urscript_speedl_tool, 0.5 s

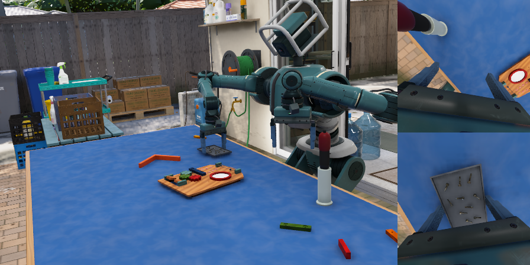R 35 499 1762, -1 100 0, -87 0 -50, 96. L 281 358 1251, 0 100 0, -93 0 38, 110. Base. Camera 520, -2 23 97, 100 7 0

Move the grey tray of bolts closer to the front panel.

speedl(in_tool([-0.001, 0.003, 0.015, 0.00, 0.00, 0.00]), a=5) # right
rq_move(70) # right
speedl(in_tool([0.000, 0.000, 0.000, 0.00, 0.00, 0.00]), a=5) # left
rq_move(0) # left
set_base([0.000, 0.000, 0.000])
